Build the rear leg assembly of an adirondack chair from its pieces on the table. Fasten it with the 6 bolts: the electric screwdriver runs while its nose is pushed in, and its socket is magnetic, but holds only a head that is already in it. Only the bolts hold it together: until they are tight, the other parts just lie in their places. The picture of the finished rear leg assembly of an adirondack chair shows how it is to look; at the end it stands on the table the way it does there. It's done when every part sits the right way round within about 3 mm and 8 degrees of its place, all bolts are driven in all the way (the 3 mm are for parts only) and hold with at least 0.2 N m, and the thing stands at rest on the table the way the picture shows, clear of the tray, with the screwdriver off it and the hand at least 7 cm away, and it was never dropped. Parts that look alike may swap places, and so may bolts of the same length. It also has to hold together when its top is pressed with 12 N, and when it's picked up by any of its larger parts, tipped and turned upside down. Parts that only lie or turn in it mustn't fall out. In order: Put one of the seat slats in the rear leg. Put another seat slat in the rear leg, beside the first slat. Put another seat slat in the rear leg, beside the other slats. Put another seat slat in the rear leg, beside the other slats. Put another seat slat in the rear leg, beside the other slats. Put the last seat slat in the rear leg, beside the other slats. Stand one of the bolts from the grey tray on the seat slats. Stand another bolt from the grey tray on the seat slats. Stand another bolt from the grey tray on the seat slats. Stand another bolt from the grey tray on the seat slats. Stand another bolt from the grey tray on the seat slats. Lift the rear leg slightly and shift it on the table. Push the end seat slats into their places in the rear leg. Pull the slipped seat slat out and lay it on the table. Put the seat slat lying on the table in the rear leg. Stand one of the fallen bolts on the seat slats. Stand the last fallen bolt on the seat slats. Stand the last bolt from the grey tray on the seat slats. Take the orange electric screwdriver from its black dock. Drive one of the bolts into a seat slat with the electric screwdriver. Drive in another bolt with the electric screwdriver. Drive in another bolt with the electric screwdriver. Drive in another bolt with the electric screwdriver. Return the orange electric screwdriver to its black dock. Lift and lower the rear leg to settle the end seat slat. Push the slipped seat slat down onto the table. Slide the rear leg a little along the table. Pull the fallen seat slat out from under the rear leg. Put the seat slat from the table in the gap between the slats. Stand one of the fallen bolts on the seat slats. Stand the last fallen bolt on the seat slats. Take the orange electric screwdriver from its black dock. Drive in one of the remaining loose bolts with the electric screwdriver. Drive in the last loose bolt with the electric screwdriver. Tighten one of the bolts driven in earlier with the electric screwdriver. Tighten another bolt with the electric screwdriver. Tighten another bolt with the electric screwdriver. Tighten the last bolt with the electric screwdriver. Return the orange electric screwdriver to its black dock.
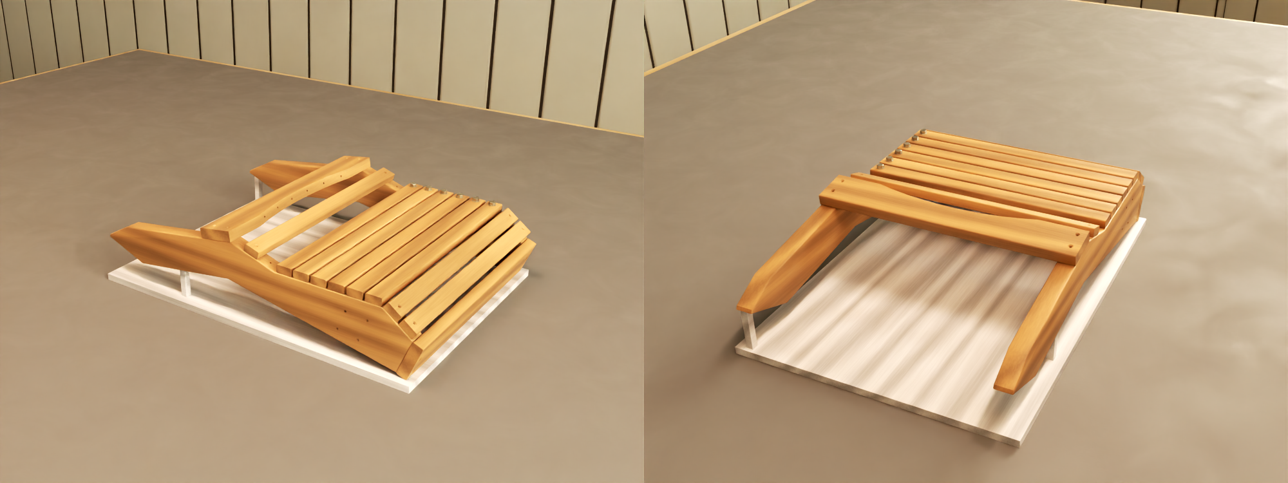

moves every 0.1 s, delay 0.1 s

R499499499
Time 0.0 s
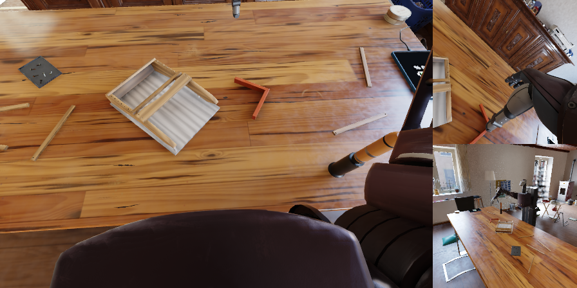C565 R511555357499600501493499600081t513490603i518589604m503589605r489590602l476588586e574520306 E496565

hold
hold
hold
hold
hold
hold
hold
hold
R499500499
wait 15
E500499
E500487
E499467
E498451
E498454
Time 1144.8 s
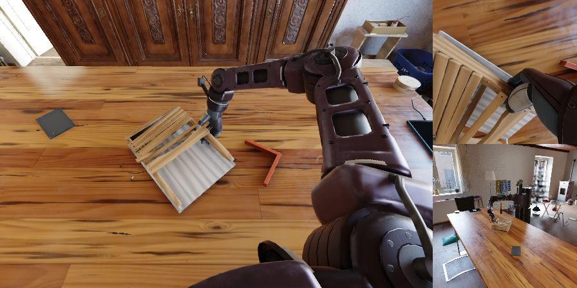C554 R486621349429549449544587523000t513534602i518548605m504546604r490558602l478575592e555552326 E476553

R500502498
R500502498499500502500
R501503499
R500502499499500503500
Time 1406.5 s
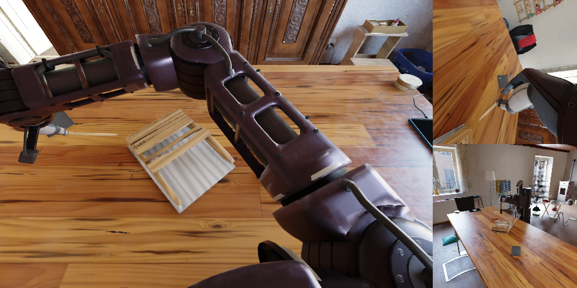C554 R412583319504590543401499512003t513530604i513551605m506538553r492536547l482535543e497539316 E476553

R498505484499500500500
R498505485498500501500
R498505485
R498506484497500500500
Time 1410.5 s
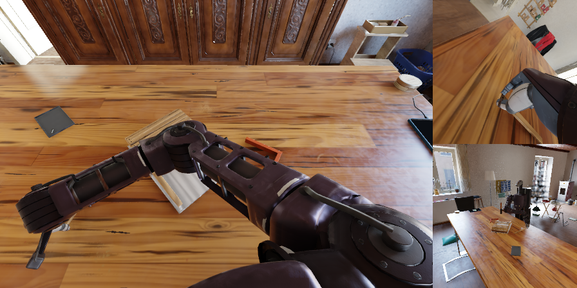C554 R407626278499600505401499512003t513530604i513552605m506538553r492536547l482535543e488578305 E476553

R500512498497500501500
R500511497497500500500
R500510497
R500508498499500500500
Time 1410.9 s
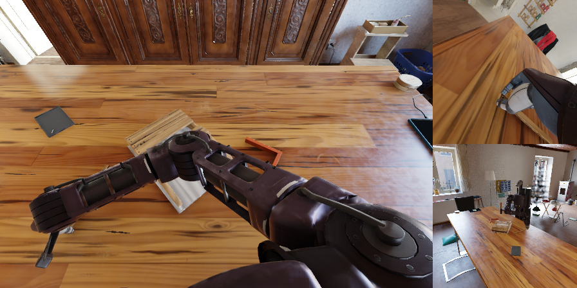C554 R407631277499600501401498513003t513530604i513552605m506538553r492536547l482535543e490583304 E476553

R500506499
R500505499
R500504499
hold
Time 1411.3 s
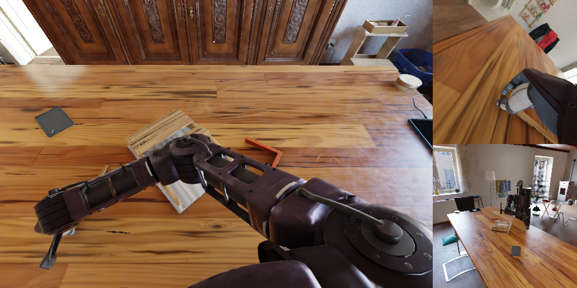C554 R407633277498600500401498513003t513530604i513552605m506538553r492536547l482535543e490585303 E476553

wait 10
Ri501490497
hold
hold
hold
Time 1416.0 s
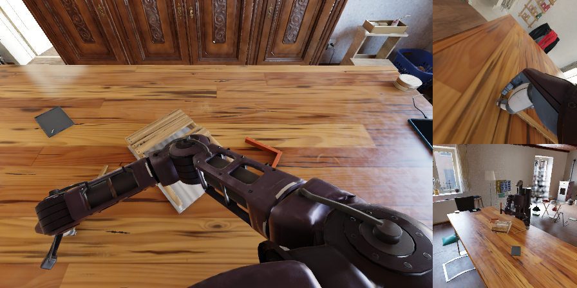C554 R407633277498600500401498513003t513530604i513552605m506538553r492536547l482535543e490585303 E476553

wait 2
R499501500
hold
R500500499t501511496i501490497
hold
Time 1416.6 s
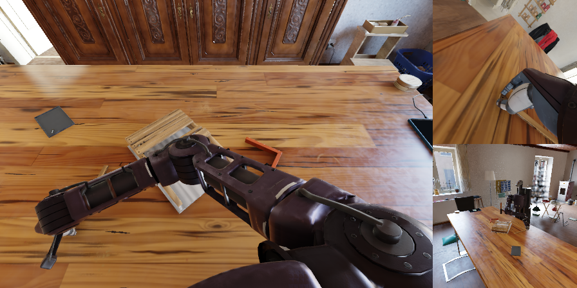C554 R406634277498600500401498513003t513530604i513551604m506538553r492536547l482535543e490585303 E476553

hold
R500500500
hold
hold
hold
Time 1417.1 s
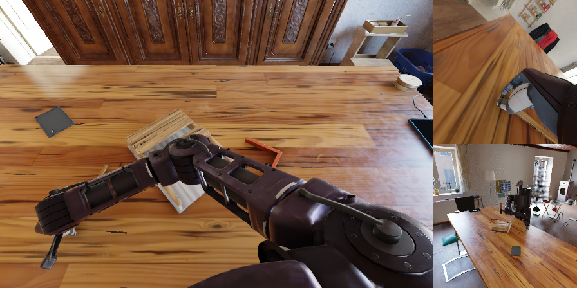C554 R407633277498600500401498513003t513530604i513552605m506538553r492536547l482535543e490585303 E476553

hold
Rt501506498i501494498
Rt500501500i500499500
Rt500498500i500502500
Rt500496500i500504500
Ri500504500
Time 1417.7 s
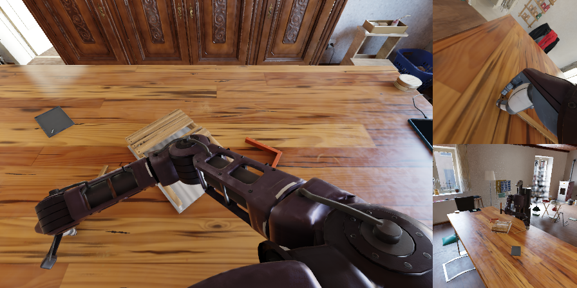C554 R407633277498600500401498513005t512528604i513553605m506538553r492536547l482535543e490585303 E476553

hold
Ri500503500
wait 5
Ri500500501
hold
Ri500499500
hold
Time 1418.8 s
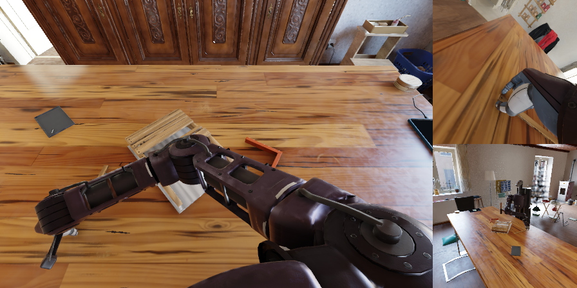C554 R407633277498600500401498513010t512525604i513557605m506538553r492536547l482535543e490585303 E476553

R500499499
R500497499
R500493499t500498500m500500501r500500501l500500501
R500490500t500497500m500499504r500500503l500500502
R500484500t500497501i500501501m500498506r500499503l500499503
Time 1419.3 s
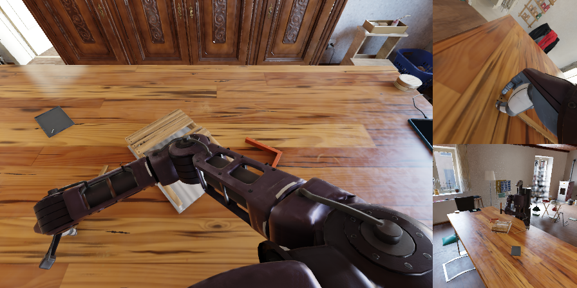C554 R407632276498600500401498513010t512525604i513556605m506538553r492536547l482535543e490585303 E476553

R499480499t500497501m500499506r500498505l500498505
R500475499m499500505r500499503l500499503
R500473499m499500502r500500503l500500502
R501477500m500500502r500500503l501500501
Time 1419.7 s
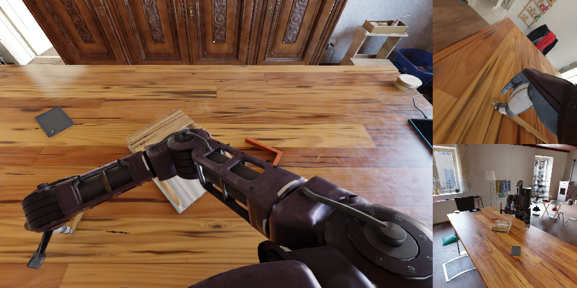C554 R406625276498600500401498513013t512522605i513558606m506537560r492534552l482533548e489582304 E476553

R500486499r500500502l501499502
R500494499m500500502r500500502
R500498499r500500501
Rl500500501
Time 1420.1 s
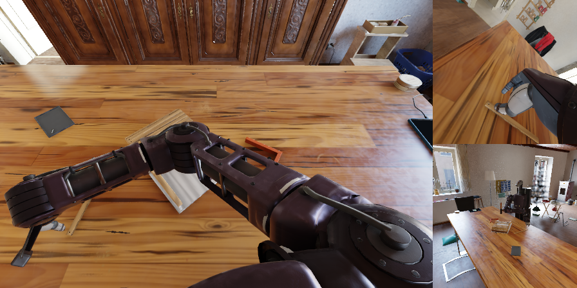C554 R407619277498600500401498513014t512521605i513558606m506536562r492534554l482532549e489578305 E476553

hold
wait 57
R500497500
R500493500e500491501
R500487499
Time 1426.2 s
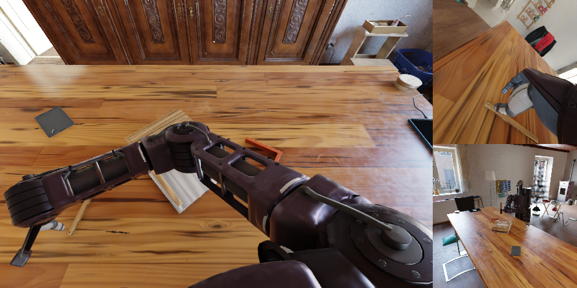C554 R407618277498600500401498513014t512521605i513558606m505536562r492534555l482532550e489578306 E476553

R500481499e500479500
R500477499e501475500
R500470500e501468499
R500468499e502467498
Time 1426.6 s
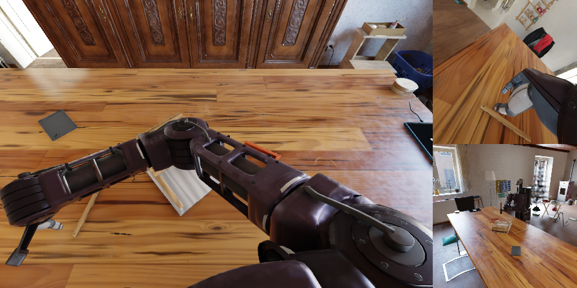C554 R407617277498600500401498513014t512521605i513558606m505536562r492534555l482532550e488577306 E476553

R500464499e502464498
R500462499e502461497
R500460500e503458496
R501460499e504457495
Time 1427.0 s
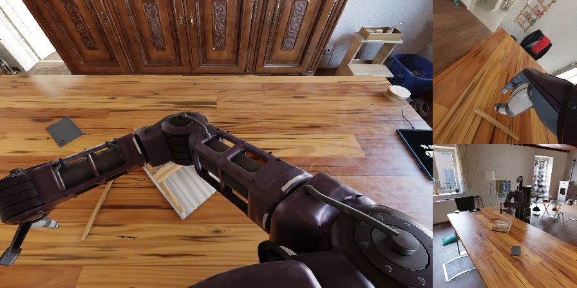C554 R407613277498600500401498513014t512521605i513558606m505536562r492534555l482532550e488574307 E476553

R501459499e505457494
R500460499e505458492
R500462500e506460491
R500465500e506462490
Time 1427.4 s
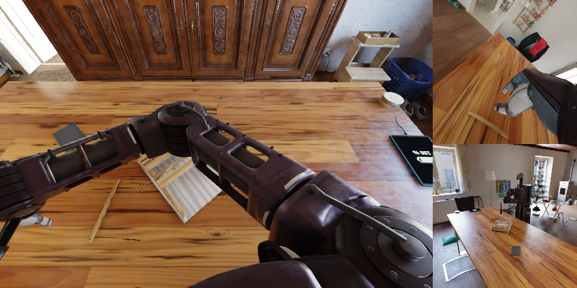C554 R407607276498600500401498513014t512521605i513558606m505536562r492534555l482532550e487569308 E476553

R500469500e507466489
R500474499e507471489
R500479499e508476488
R501484499e508482488
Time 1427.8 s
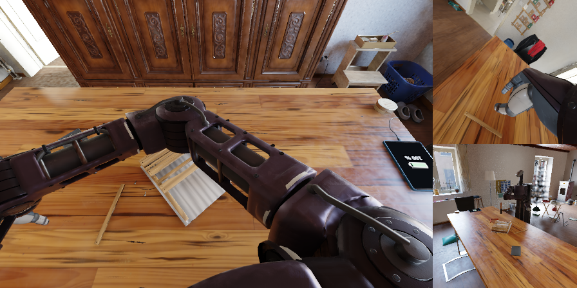C554 R407605277498600500401498513014t512521605i513558606m505536562r492534555l482532550e487566309 E476553

R501490499e508487489
Re507493489
R500499500e506496490
Re505498492
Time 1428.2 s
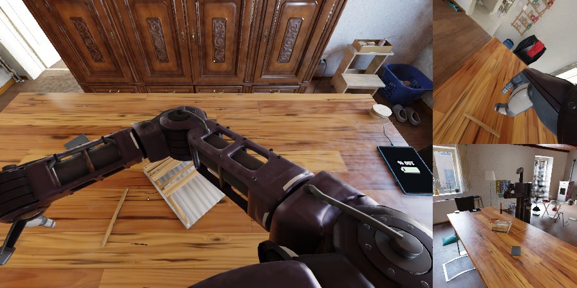C554 R407612276499600500401498513014t512521605i513558606m505536562r492534555l482532550e487571308 E476553

hold
hold
hold
B501503502
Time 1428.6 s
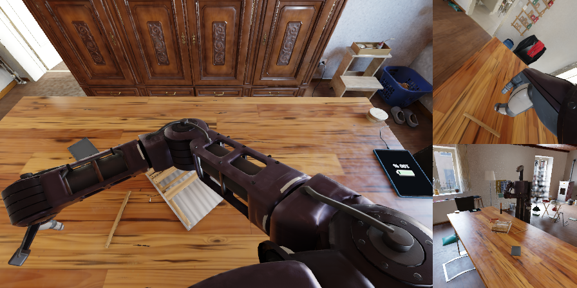C554 R407617277499600500401498513014t512521605i513558606m505536562r492534555l482532550e488576306 E476553

B505511509
B511524520
B517537532
B522548541
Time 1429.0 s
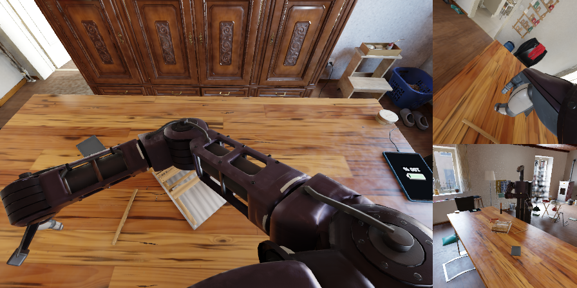C554 R405616277498600500401498513014t512521605i513558606m505536562r492534555l482532550e489576306 E476553

B525555546
B525558548
B524556547
B522550542
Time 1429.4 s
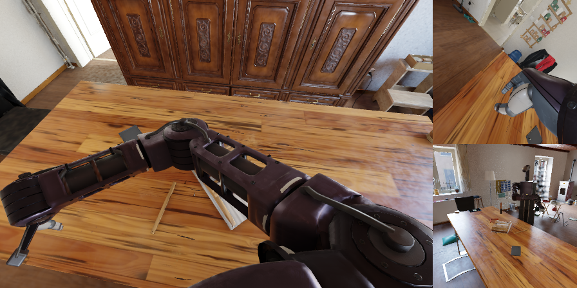C554 R407617276499600500401499513014t512521605i513558606m505536562r492534555l482532550e493576306 E476553

R503498497 B519542535
B514530525
B508516514
B505508508
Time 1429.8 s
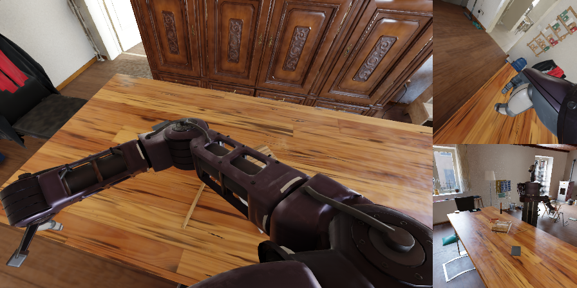C554 R407617276499600500401499513014t512521605i513558606m505536562r492534555l482532550e492576306 E476553

B509511511
B518522521
B527533533
B533543541
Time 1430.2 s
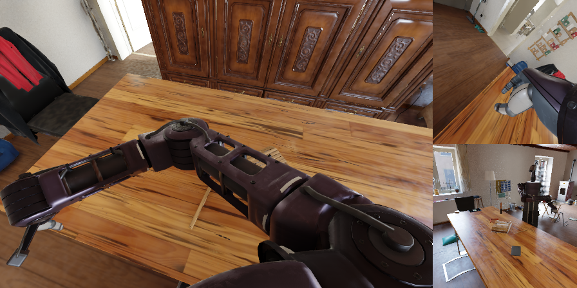C554 R405616277497600501401497513014t512521605i513558606m505536562r492534555l482532550e488576306 E476553

B537548546
B539550548
B537547546
B533542541
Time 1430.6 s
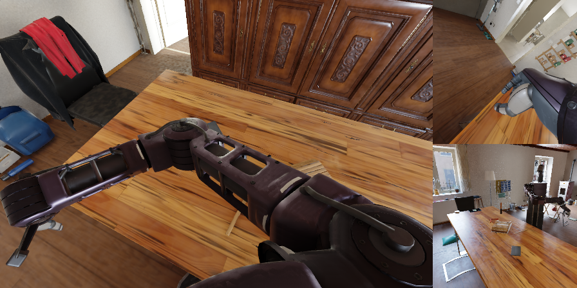C554 R407617276499600500401498513014t512521605i513558606m505536562r492534555l482532550e493576305 E476553

B527535534
B519525524
B510513512
hold
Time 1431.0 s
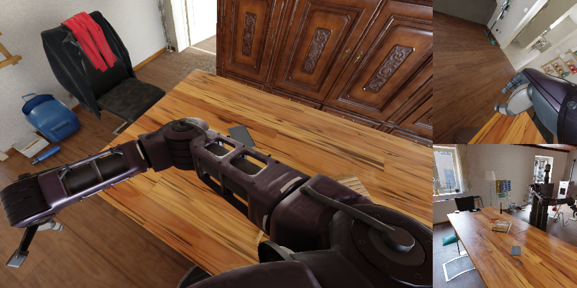C554 R407617276499600500401499513014t512521605i513558606m505536562r492534555l482532550e492576305 E476553

hold
hold
hold
hold
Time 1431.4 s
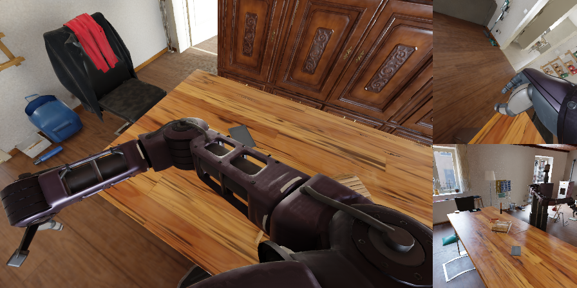C554 R406617277498600500401498513014t512521605i513558606m505536562r492534555l482532550e487576306 E476553

hold
hold
hold
hold
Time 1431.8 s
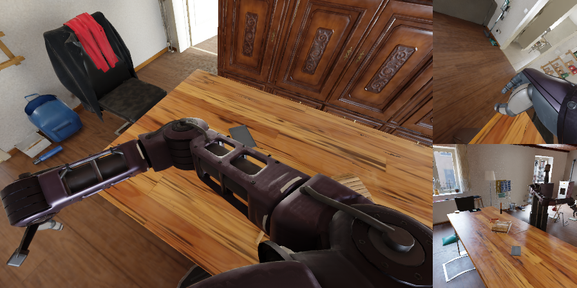C554 R407617277498600500401498513014t512521605i513558606m505536562r492534555l482532550e488576306 E476553

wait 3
Rt500498500i499503500
Rt500490501i499512501
Rt500479501i499522500
Rt500473499i500527498
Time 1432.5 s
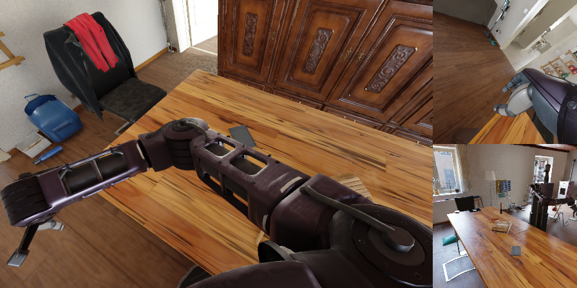C554 R407617277498600500401498513022t512516605i512564607m505537563r492534555l482532550e488576306 E476553

Rt501477497i501520497
hold
hold
hold
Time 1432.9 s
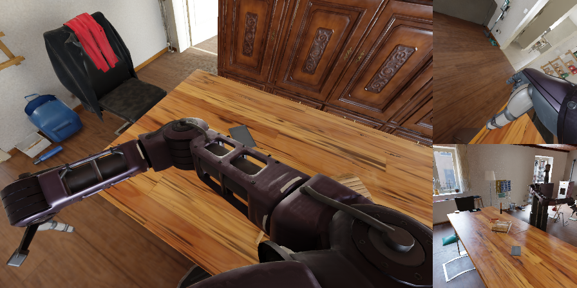C554 R407617277498600500401498513059t513491603i513588604m505537563r492534555l482532550e488576306 E476553

Rt500499500
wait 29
R500500500
R498500503502499502500
R496501508504499506500
R494501513506497510500e508501507
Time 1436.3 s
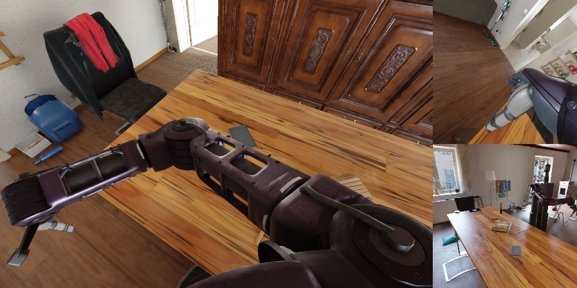C554 R406617277498600501401498512061t513489603i513589604m505537563r492534555l482532550e488576306 E476553

R493502518509495513500
R493501522512493517500e515500512
R494501521514489519500
R498501519516484520500e523501515
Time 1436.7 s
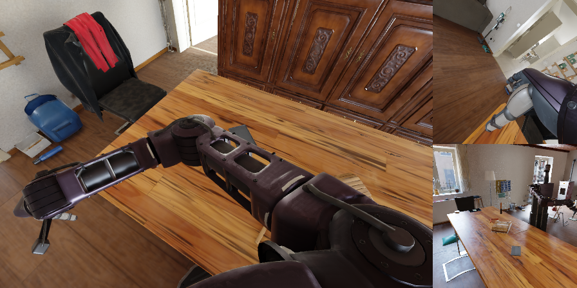C554 R403617284481597512402480505061t513489603i513589604m505537563r492534555l482532550e493577309 E476553

R504503515519479520500e527502516
R513506508520474519500e530500517
R524513498521468516500e533502516
R537521489521463512500e536501516
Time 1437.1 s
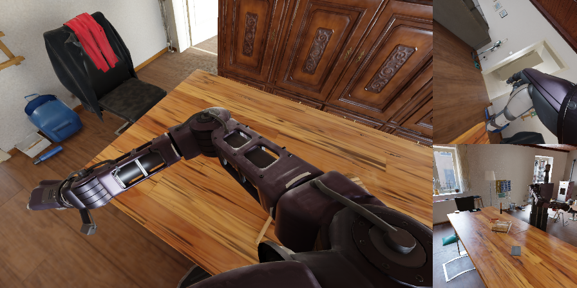C554 R403619291451584524414458473061t513489603i513589604m505537563r492534555l482532550e502578315 E476553

R552532483521458507500
R568542479521455500500
R584552478520453494500e540497512
R600558481519451488500e540495510
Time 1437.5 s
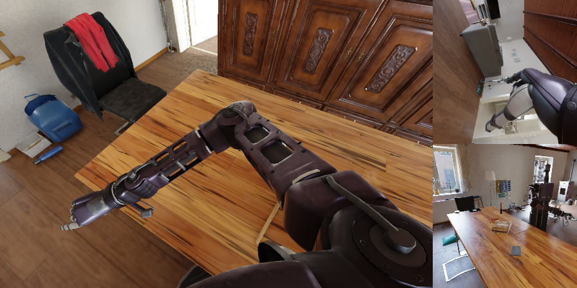C554 R421629286432572514447465422061t513489603i513589604m505537563r492534555l482532550e517578321 E476553

R614562487518452481500e541496507
R624558496517454476500e540495505
R631553505517456473500e539495503
R631543514516459471500e537495501
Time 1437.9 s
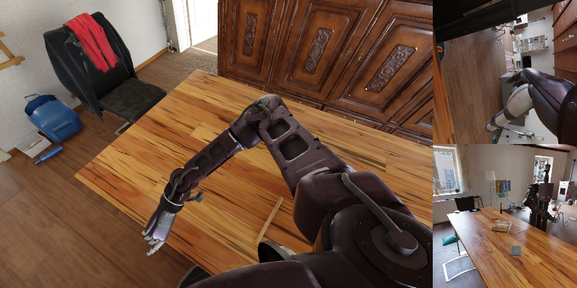C554 R463652280446584493502493400061t513489603i513589604m505537563r492534555l482532550e534577324 E476553

R624531520515463471500e534495499
R615520524515467471500e530495498
R603511526514471472500e527495497
R589503526513475474500e523496496
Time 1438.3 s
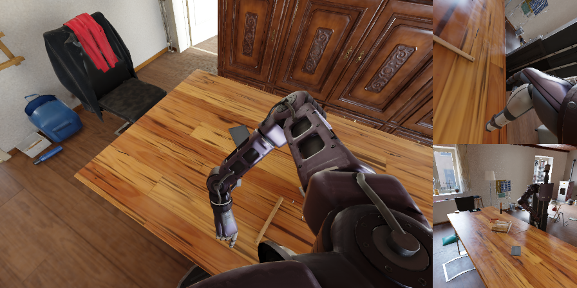C554 R513666287484598493551503414061t513489603i513589604m505537563r492534555l482532550e549575324 E476553

R574498524511479478500e520497496
R558494520509483482500e516498496
R543493516508487486500
R528494511506491490500e508499498
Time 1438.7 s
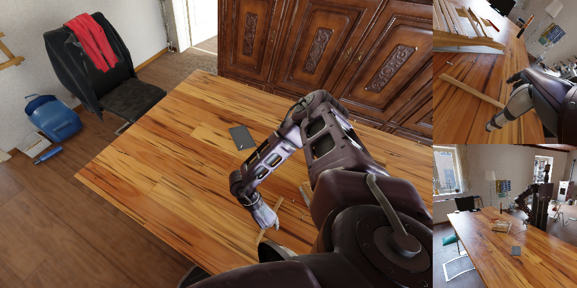C554 R544666297513599508574496433061t513489603i513589604m505537563r492534555l482532550e558573322 E476553

R514497506503495494500
R504499502501498497500
hold
hold
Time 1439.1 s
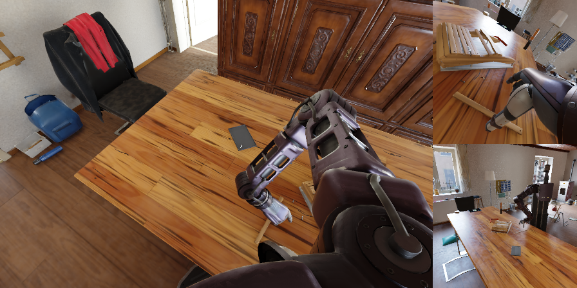C554 R552665300521597514579492439061t513489603i513589604m505537563r492534555l482532550e560572322 E476553

hold
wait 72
Rt500506501i499494501
R499503499t500512498i499485494
R498508499t500515492i500484489
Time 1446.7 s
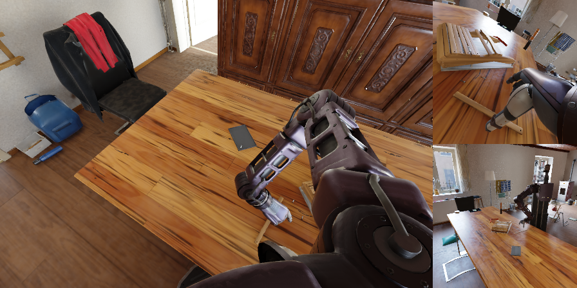C554 R552665300521597515579492439059t513490603i513587604m505537563r492534555l482532550e559573322 E476553

R497519499500501500500t500514488i501487487
R497527499t500511489i501491492
R498528498t500511493i501490497
R499525498t501510497i501490499
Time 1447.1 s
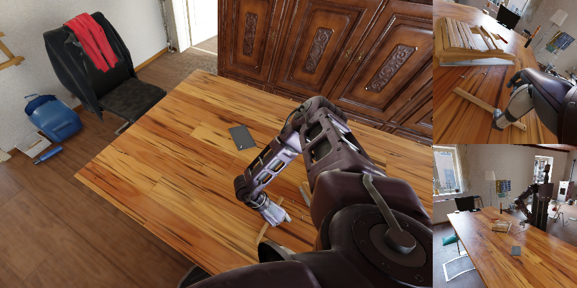C554 R552671300522597514578491438032t513508594i513568592m505537563r492534555l482532550e557577321 E476553

R499522499i501495500
R499519500i500495500e497515493
R499513500t500501500i500497500
R499506500e505508495
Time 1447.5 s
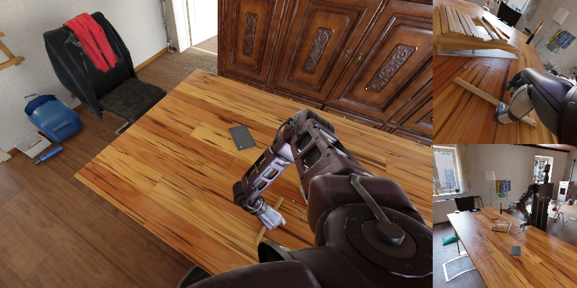C554 R551681300522597514578491438018t514518591i514559592m505537563r492534555l482532550e554585319 E476553

R499502499t500502500
Rt500501500i500499500
Rt500505498i501494498m500500499r500500499l500501499
Rt501510497i502490496m500500497r500500497l500500498
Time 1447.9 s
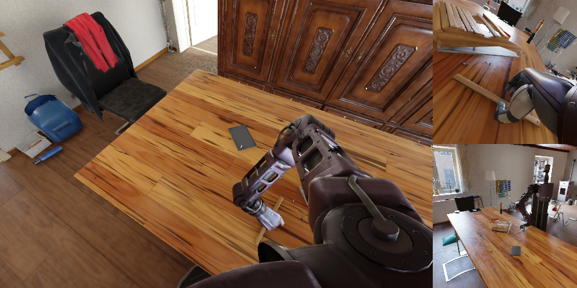C554 R551682300522597514578492438015t514520591i514557592m505537563r492534555l482532550e555586318 E476553

Rt500499500i500501500m500500499r500499500l500500499
Rt500499501m500500501r500500501l500500501
hold
Rr500500501
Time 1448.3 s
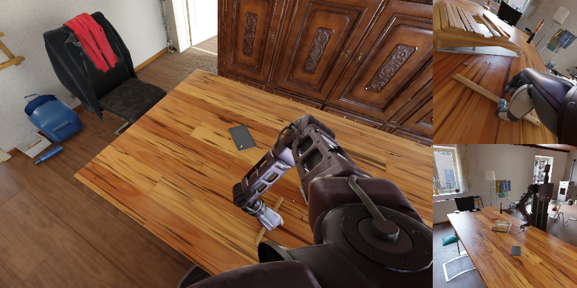C554 R551682300521597514578492438010t514523590i515554591m505536561r492534554l482533549e555586318 E476553

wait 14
R500501500
R500504499
R500508499
R500511499
